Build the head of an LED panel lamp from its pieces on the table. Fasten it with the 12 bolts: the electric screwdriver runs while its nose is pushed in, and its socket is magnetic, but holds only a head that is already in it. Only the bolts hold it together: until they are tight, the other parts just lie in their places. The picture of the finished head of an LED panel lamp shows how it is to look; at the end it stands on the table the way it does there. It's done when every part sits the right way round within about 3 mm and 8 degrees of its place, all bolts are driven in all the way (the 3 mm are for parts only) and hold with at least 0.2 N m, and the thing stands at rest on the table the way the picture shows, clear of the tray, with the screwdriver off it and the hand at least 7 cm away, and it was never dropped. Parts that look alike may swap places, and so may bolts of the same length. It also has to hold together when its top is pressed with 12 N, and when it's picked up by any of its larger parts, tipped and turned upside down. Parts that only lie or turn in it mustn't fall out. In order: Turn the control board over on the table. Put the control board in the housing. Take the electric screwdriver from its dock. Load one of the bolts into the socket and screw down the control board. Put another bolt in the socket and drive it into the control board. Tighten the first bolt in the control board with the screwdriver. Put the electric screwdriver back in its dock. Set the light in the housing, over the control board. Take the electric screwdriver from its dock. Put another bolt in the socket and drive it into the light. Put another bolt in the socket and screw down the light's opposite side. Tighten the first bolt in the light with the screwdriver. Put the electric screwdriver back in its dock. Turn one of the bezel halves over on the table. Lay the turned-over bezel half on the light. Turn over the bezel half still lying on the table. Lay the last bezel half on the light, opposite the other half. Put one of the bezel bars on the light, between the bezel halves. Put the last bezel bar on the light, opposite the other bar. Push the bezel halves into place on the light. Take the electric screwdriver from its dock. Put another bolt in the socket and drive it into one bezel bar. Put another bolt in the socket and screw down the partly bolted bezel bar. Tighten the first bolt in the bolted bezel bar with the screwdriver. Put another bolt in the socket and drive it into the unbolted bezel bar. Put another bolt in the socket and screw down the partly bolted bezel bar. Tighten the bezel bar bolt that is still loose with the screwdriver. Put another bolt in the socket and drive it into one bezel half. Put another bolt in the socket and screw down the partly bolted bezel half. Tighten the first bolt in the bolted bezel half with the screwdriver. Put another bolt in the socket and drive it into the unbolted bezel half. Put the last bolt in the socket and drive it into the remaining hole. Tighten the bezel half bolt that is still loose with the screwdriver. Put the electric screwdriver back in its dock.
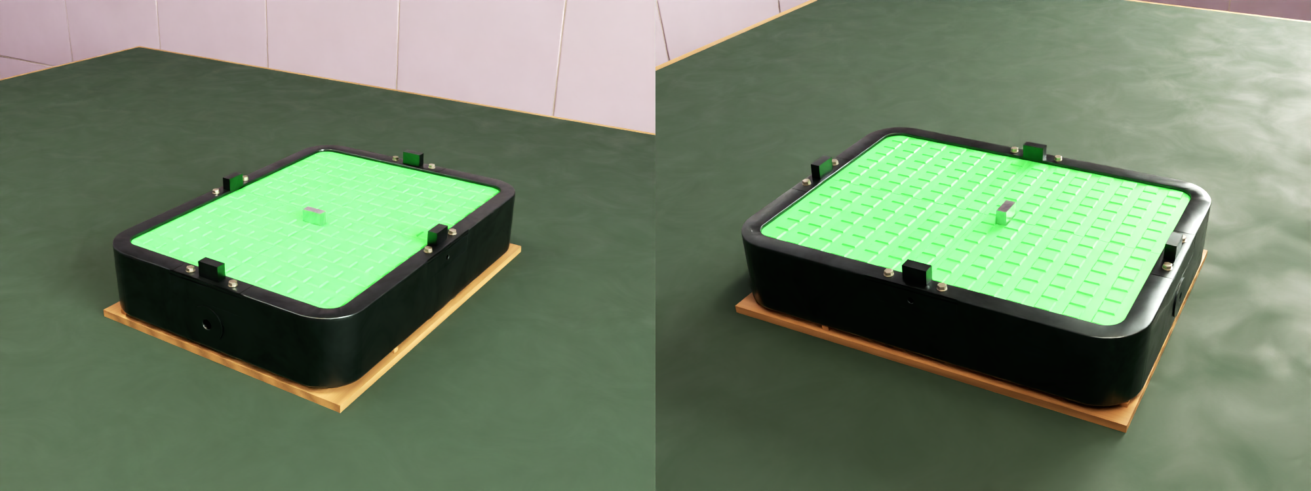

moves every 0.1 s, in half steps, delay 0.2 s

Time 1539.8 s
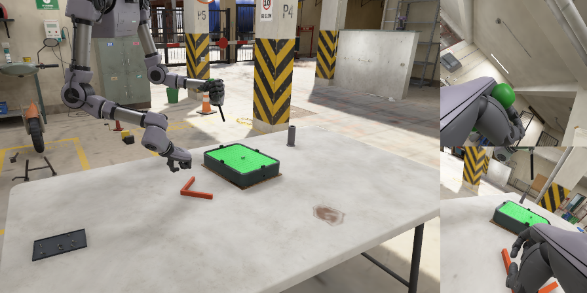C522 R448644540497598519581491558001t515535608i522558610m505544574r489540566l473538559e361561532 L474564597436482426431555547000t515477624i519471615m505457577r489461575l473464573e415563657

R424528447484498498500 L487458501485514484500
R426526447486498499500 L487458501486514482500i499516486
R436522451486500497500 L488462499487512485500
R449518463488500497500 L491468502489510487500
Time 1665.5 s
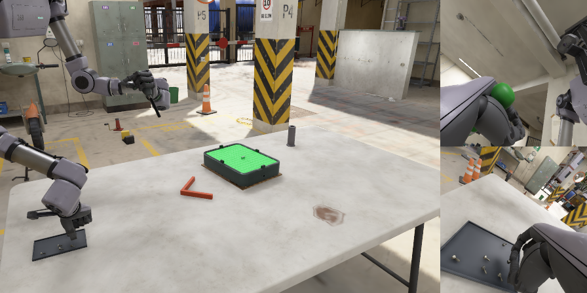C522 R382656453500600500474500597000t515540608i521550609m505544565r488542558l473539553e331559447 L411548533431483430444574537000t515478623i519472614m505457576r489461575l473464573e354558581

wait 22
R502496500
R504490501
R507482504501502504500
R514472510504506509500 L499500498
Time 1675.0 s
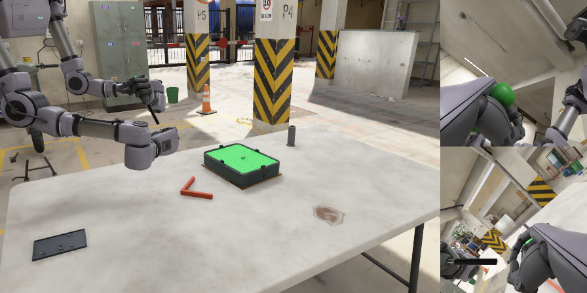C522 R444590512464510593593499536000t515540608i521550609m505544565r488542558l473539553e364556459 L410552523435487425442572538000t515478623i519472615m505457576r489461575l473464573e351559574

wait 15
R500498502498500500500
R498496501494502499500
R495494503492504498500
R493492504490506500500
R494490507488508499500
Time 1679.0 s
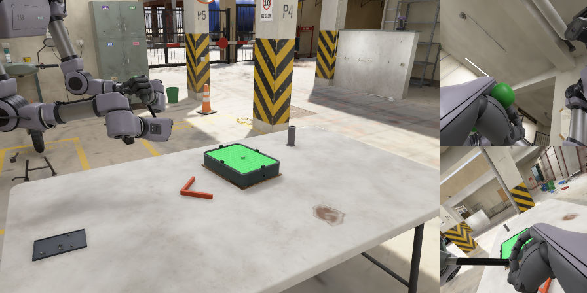C522 R442587515484542589599503516000t515540608i521550609m505544565r488542558l473539553e344561469 L410552523436488424441572538000t515478623i519472614m505457576r489461575l473464573e350559574

R498496500490506498500 Li499515487
R499498498490506498500
R499498498492506500500
R499498498494504501500
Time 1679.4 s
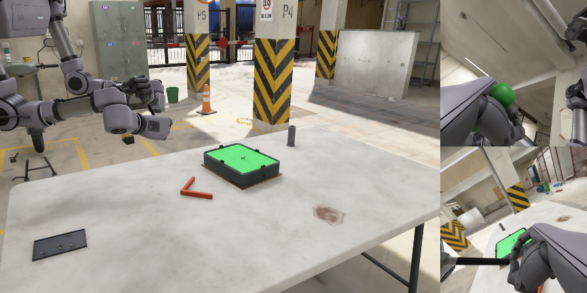C522 R442587514488548587599504512000t515540608i521550609m505544565r488542558l473539553e341562473 L410552523436488424441571538000t515478623i519472615m505457576r489461575l473464573e350559574

hold
hold
hold
hold
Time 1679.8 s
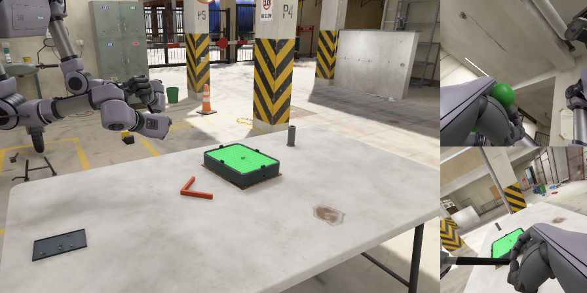C522 R441587514490551585599504509000t515540608i521550609m505544565r488542558l473539553e340562474 L410552523436487425442572538000t515478623i519472615m505457576r489461575l473464573e350559574

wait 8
R500500500498500500500i500497498
R500500500498502500500t502502500
R502500500498502500500t502501500m500500501r500500501
R502502500498502500500l500500501
R502504499t501501500m500500502r500500502
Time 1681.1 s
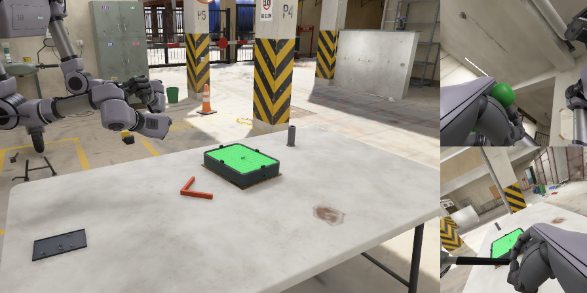C522 R442587514491552585600504508000t515540608i521550609m505544565r488542558l473539553e340562475 L410552523436487425442572538000t515478623i519472615m505457576r489461575l473464573e351559574

R502504499498500500500i500498499r500499501
R503504497r500499501l500500501
R503502497498502500500m500500501
Rr500500501
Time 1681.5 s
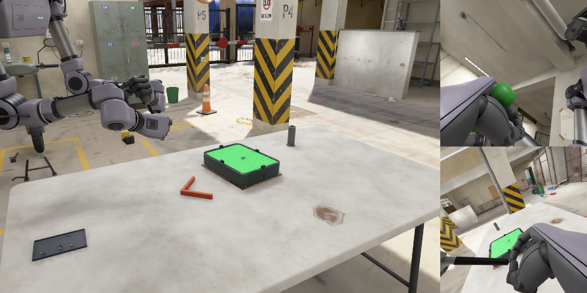C522 R442587513491553584600504508000t516539608i521550609m505544567r488541560l473539554e340561475 L410552523436487425441572538000t515478623i519472615m505457576r489461575l473464573e351559574

Rm500500501
Rt500502499
hold
Rl500499501
hold
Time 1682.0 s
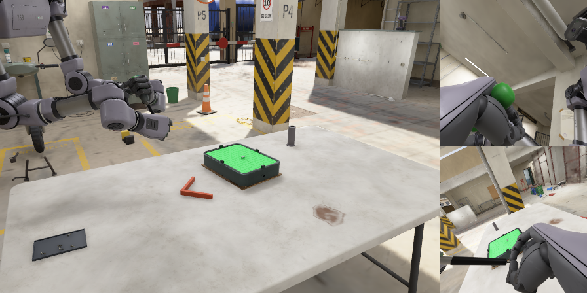C522 R442588513492554584600504507000t515540608i521550609m505544568r488541561l473538555e340561475 L410552523436487425442572538000t515478623i519472615m505457576r489461575l473464573e350559574

Rm500500501
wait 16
R500502500t500501499i500499500r500500501
Rt500498499i500503500m500500502r500499503l500500502
Rt500495500i501507501m500500504r500499505l500500503
Ri501508501m500500505l500500503
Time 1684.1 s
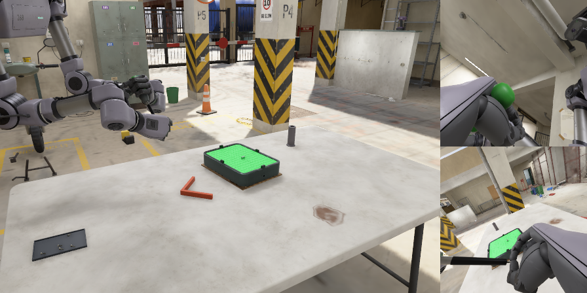C522 R442588513492554584600504507000t515540608i521550609m505544569r489541561l473538556e340561475 L410552523436487425442572538000t515478623i519472614m505457576r489461575l474464573e350559574

hold
hold
hold
hold
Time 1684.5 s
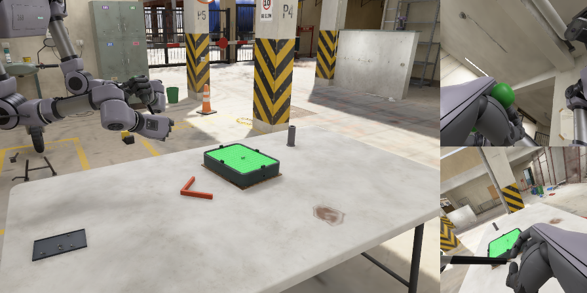C522 R442588513492554584600504507000t515535608i522558610m505544574r489540566l473538559e340561475 L410552523435487425442572538000t515478623i519472614m505457576r489461575l473464573e351559574

R502502499
R505504497
R510510494 L502500500502498500500
R513518491498498501500 L503504503503498503500
R516530492496494501500 L506510508504494507500
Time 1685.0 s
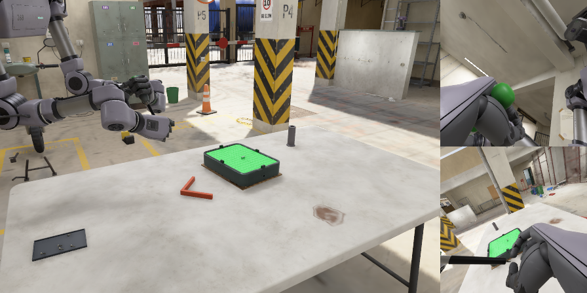C522 R443588512492554584600504507001t515535608i522558610m505544575r489540566l473538559e341561474 L410552523436487425442572538000t515478623i519472614m505457576r489461575l473464573e350559574

R517536496496492501500 L513516515505490514500
R518540502493490502500 L520524521508486518500
R519546507489486503500 L525532525510484525500
R518548509487484503500 L527538523514482528500
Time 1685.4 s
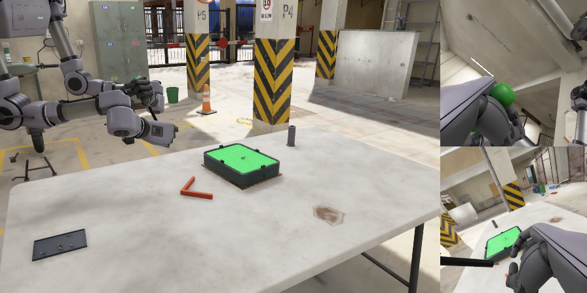C522 R446595511488556582599505511001t515535608i522558610m505544575r489540566l473538559e348561472 L412554525441485421434566537000t515478623i519472614m505457576r489461575l473464573e348560578

R516550510487482501500 L528542521516480529500
R510550511489482502500 L527544517516482529500
R508548510489482502500 L528550513518482529500
R502546509490484500500 L527552507518482527500
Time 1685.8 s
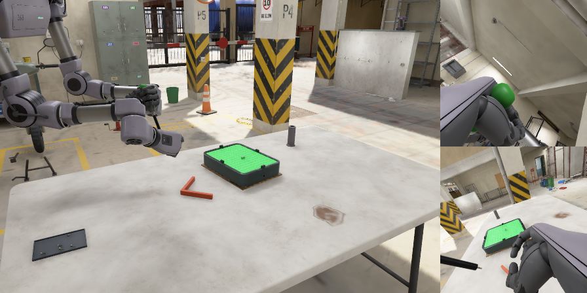C522 R449606513477562575597508523001t515535608i522558610m505544575r489540566l473538559e359558473 L419563530455482412418547532000t515478623i519472614m505457576r489461575l473464573e344560583

R498548510490484500500 L526554502521484526500i499515486
R492548508490484500500 L523556497522484526500
R492548506490482498500 L526560496524484527500
R491546504490482498500 L524558494523484522500
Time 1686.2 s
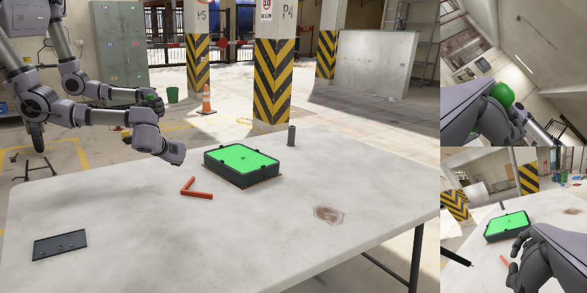C522 R449617515468567567593511534001t515535608i522558610m505544575r489540566l473538559e367555475 L425574531469487406407524527000t515478623i519472614m505457576r489461575l473464573e341561583

R491544504490484498500 L525556490524486520500
R491530504492488498500 L518538492519490515500
L507514496
R500502502
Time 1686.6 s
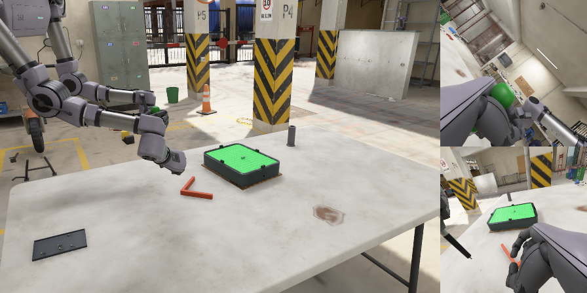C522 R446626515461571558589512545001t515535608i522558610m505544575r489540566l473538559e373552476 L431587529481498402402505519000t515478623i519472614m505457576r489461575l473464573e341561580

L500500500
hold
L500500500502500500500
R500500500 L500498500
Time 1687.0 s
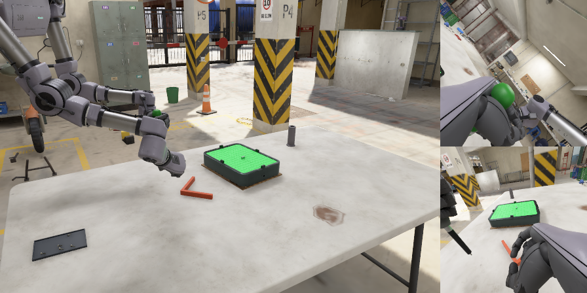C522 R446627516460572557588512546001t515535608i522558610m505544575r489540566l473538559e374552476 L431588529482499402402503518000t515478623i519472614m505457576r489461575l473464573e340561579

hold
hold
hold
hold
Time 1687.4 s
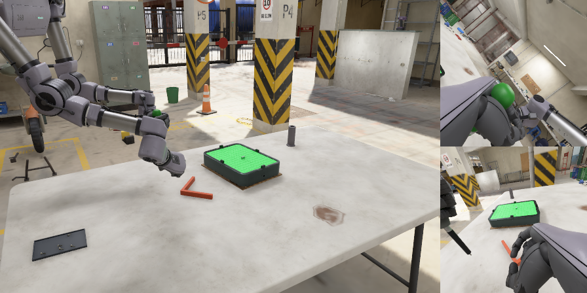C522 R446627516460572557588512546001t515535608i522558610m505544575r489540566l473538559e374552476 L431588529482500402402503518000t515478623i519472614m505457576r489461575l473464573e340561579

hold
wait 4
B501501500
B505504496
B514511489
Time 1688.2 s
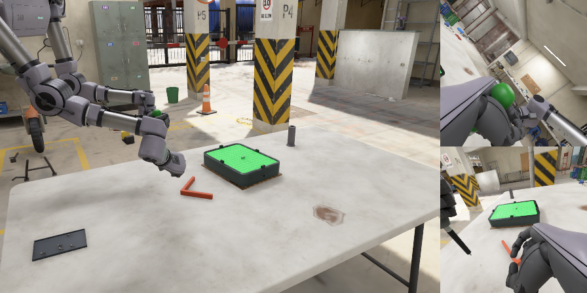C522 R446627516460572557588512546001t515535608i522558610m505544575r489540566l473538559e374552477 L431588529482500402402503518000t515478623i519472614m505457576r489461575l473464573e340561579

B525519480
B535526473
B543531468
B548535464
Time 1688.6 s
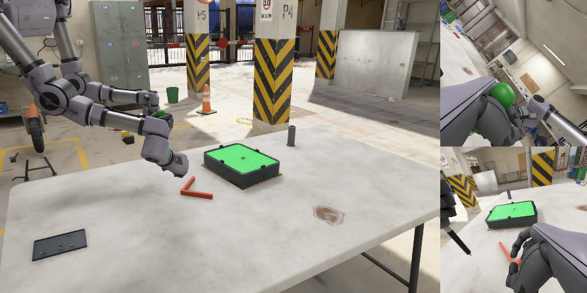C522 R452627516463572559590512542001t515535608i522558610m505544575r489540566l473538559e380552481 L438588530478499402402503522000t515478623i519472614m505457576r489461575l473464573e352561586

B551537461
B552538460
B550536462
B546534465
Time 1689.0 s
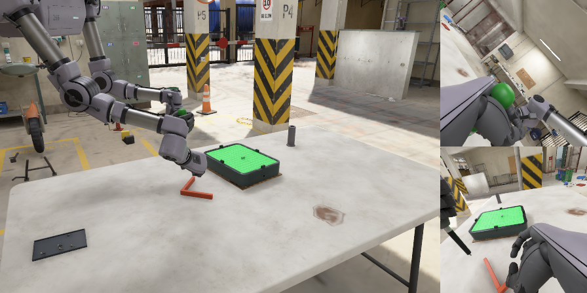C522 R471627518469572562594512532001t515535608i522558610m505544575r489540566l473538559e396552491 L458588533467499405405503533000t515478623i519472614m505457576r489461575l473464573e380561598

B539529470
B531523475
B521516483
B511508491
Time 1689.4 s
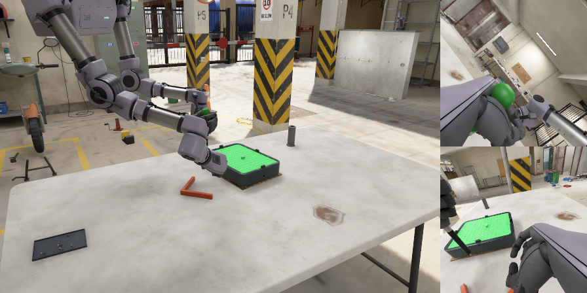C522 R489627517476572565597512523001t515535608i522558610m505544575r489540566l473538559e410552498 L477588534458500409409503542000t515478623i519472614m505457576r489461575l473464573e404561606

B505505495
B507510492
B515520485
B524531477
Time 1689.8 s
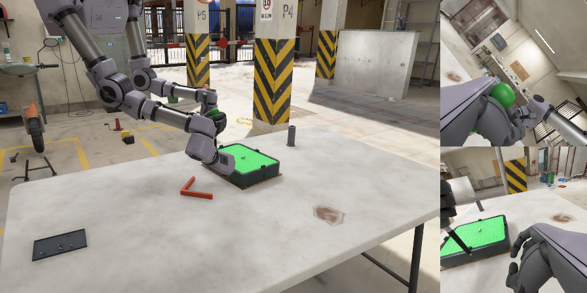C522 R492627516478572566597512520001t515535608i522558610m505544575r489540566l473538559e413552500 L482588533455499411411503545000t515478623i519472614m505457576r489461575l473464573e410561608

B531540470
B536546464
B539549461
B539550460
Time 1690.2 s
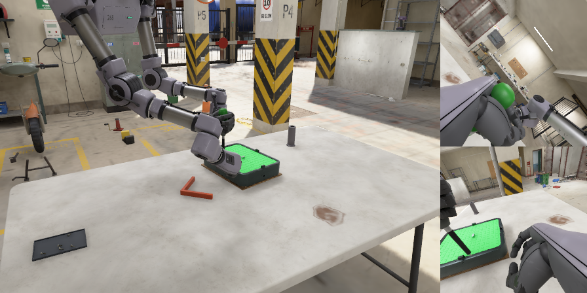C522 R503627519483572567598512512001t515535608i522558610m505544575r489540566l473538559e423552509 L493588536449499414414503551000t515478623i519472614m505457576r489461575l473464573e429561617

B540550460
B538548462
B532541468
B526534473
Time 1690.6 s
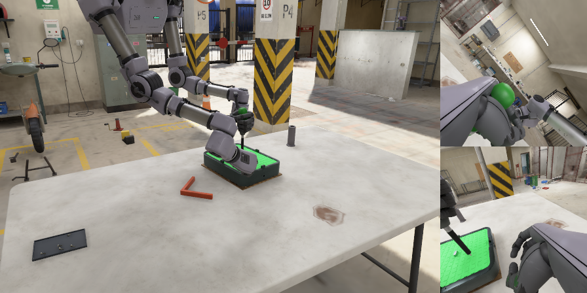C522 R519627521491572569599512501001t515535608i522558610m505544575r489540566l473538559e438552520 L512588539439500421421503561000t515478623i519472614m505457576r489461575l473464573e457561626

B519525480
L499500498 B512515488
hold
hold
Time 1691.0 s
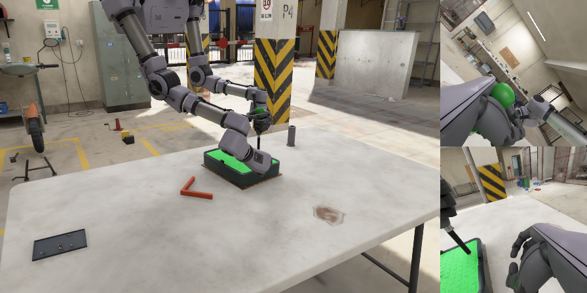C522 R529627521496572569599512494001t515535608i522558610m505544575r489540566l473538559e447552525 L523588540433500425425503567000t515478623i519472614m505457576r489461575l473464573e473561630

hold
hold
hold
hold
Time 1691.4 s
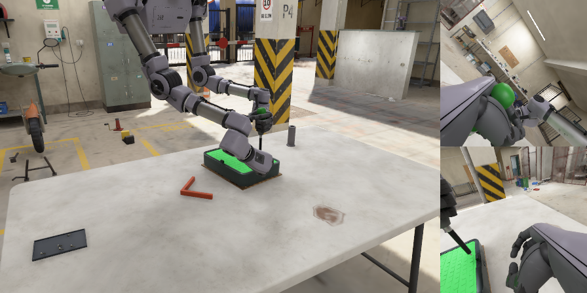C522 R529627520496572569599512493001t515535608i522558610m505544575r489540566l473538559e447552525 L523588539433500426426503567000t515478623i519472614m505457576r489461575l473464573e472561630

hold
hold
hold
hold
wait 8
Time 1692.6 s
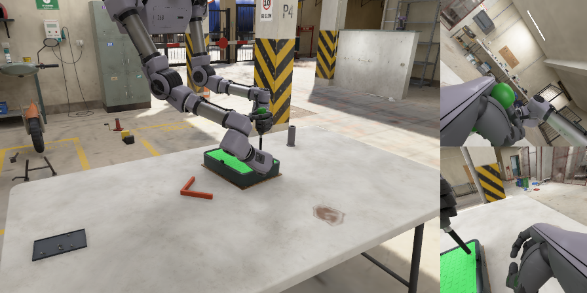C522 R529627521496572569599512493001t515535608i522558610m505544575r489540566l473538559e447552525 L524588539433500426426503567000t515478623i519472614m505457576r489461575l473464573e473561630

hold
hold
hold
hold
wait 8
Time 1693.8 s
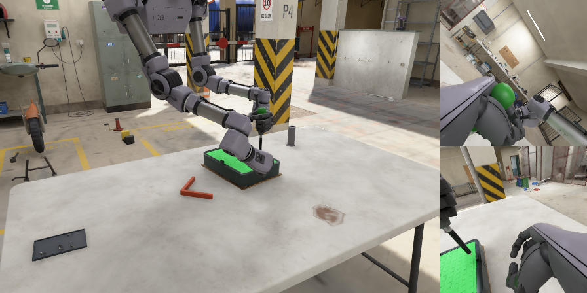C522 R529627520496572569599512493001t515535608i522558610m505544575r489540566l473538559e447552525 L524588539433500426426503567000t515478623i519472614m505457576r489461575l473464573e473561630

hold
hold
hold
hold
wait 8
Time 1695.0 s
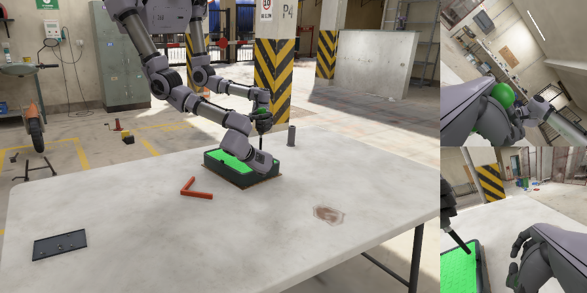C522 R529627520496572569599512493001t515535608i522558610m505544575r489540566l473538559e447552525 L524588539433500426426503567000t515478623i519472614m505457576r489461575l473464573e473561630

hold
hold
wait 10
Li499515487
hold
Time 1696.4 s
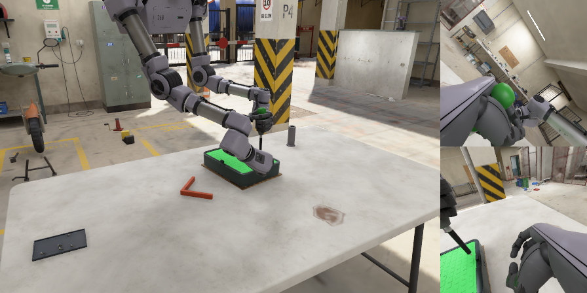C522 R529627520496572569599512493001t515535608i522558610m505544575r489540566l473538559e447552525 L524588539433500426426503567000t515478623i519472614m505457576r489461575l473464573e473561630

hold
hold
hold
hold
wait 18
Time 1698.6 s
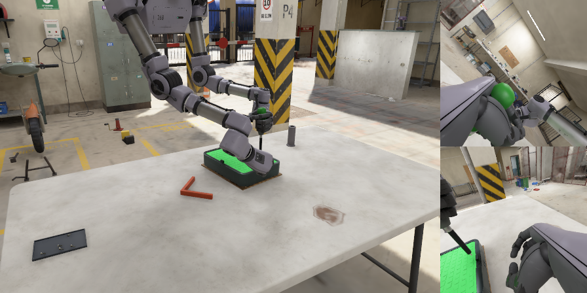C522 R529627520496572569599512493001t515535608i522558610m505544575r489540566l473538559e447552525 L524588539433500426426503567000t515478623i519472615m505457576r489461575l473464573e473561630

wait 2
L500500500
L500506500
L500514498
L502522499
L502528499
L500530500
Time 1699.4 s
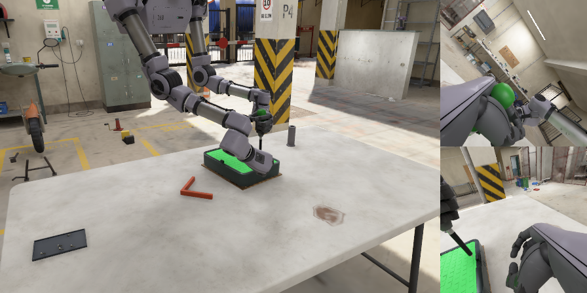C522 R529627520496572569599512493001t515535608i522558610m505544575r489540566l473538559e447552525 L524591539433500426426503567000t515478623i519472614m505457576r489461575l473464573e474561629

L500530500
L500526500502498499500
L500520500
L500510500
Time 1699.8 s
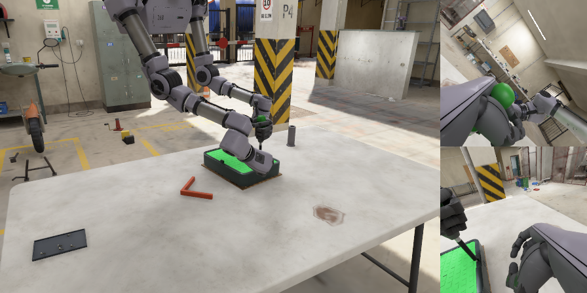C522 R529627520496572569599512493001t515535608i522558610m505544575r489540566l473538559e447552525 L524597539434500425425503566000t515478623i519472614m505457576r489461575l473464573e477560628

hold
hold
L500500500
hold
hold
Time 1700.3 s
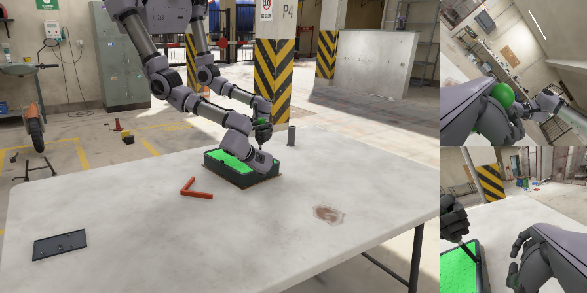C522 R529627521496572569599512493001t515535608i522558610m505544575r489540566l473538559e447552525 L523599539434500425425503566000t515478623i519472614m505457576r489461575l473464573e478560628

hold
hold
hold
hold
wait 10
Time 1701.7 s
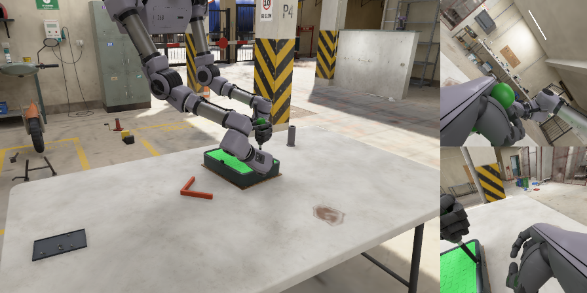C522 R529627520496572569599512493001t515535608i522558610m505544575r489540566l473538559e447552525 L523599539434500425425503566000t515478623i519472614m505457576r489461575l473464573e478560628

hold
hold
hold
hold
hold
Li499515486
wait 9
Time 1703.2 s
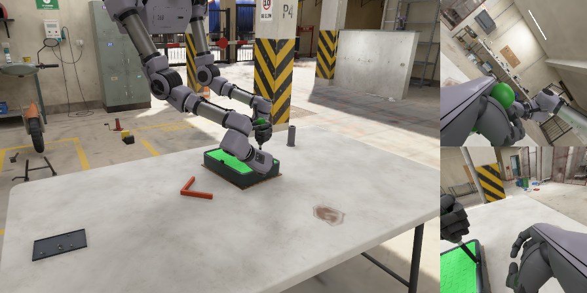C522 R529627520496572569599512493001t515535608i522558610m505544575r489540566l473538559e447552525 L523599539434500425425503566000t515478623i519472614m505457576r489461575l473464573e478560628

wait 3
B500500501
B501499502
hold
hold
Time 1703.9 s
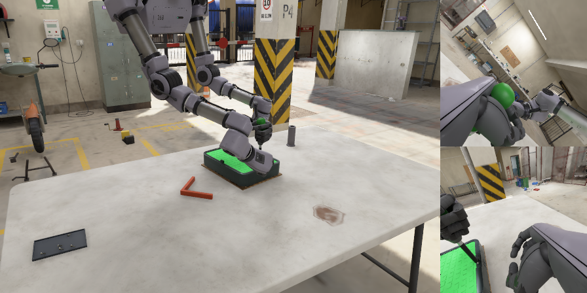C522 R530627521496572569599512494001t515535608i522558610m505544575r489540566l473538559e447552525 L524599539434500425425503566000t515478623i519472614m505457576r489461575l473464573e478560628

hold
hold
hold
hold
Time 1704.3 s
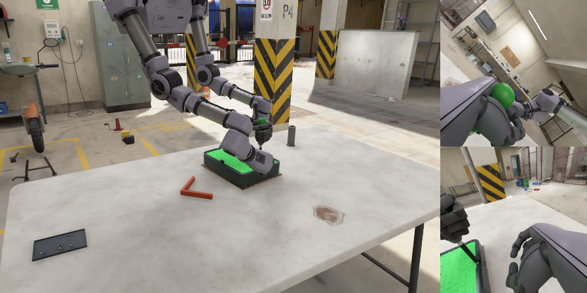C522 R530627521496572569599512494001t515535608i522558610m505544575r489540566l473538559e448552525 L524599539434500425425503566000t515478623i519472614m505457576r489461575l473464573e478560628

hold
hold
hold
hold
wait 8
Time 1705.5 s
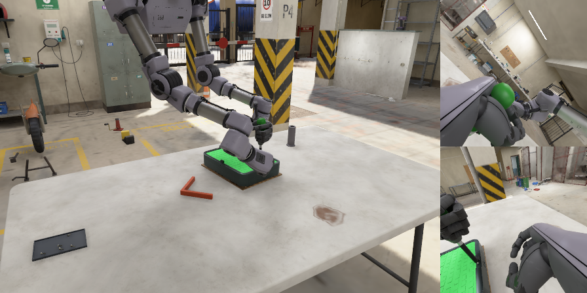C522 R530627521496572569599512494001t515535608i522558610m505544575r489540566l473538559e448552525 L524599539434500425425503566000t515478623i519472614m505457576r489461575l473464573e478560628

hold
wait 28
R500502500 L500502500
R500508500e500508500 L500506500e500508500
R500510500e500512500 L500510500
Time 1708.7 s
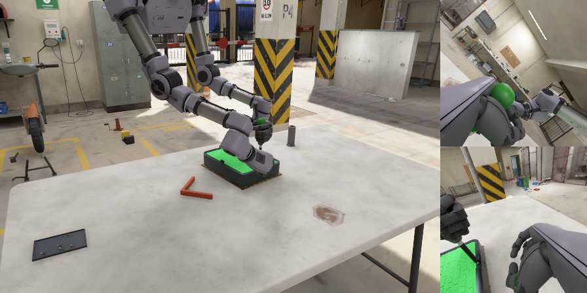C522 R530627521496572569599512494001t515535608i522558610m505544575r489540566l473538559e448552525 L524599539434500425425503566000t515478623i519472614m505457576r489461575l473464573e478560628

R500510500 L500508500
Re500506500 L500504500
hold
hold
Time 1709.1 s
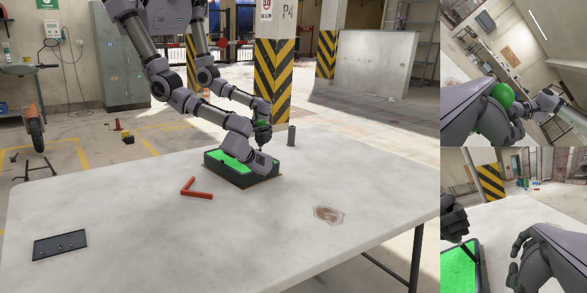C522 R530629521496572569599512494001t515535608i522558610m505544575r489540566l473538559e448553525 L523601539434500425425503566000t515478623i519472614m505457576r489461575l473464573e478562628

hold
Lt505481496
hold
hold
hold
hold
Li499515487
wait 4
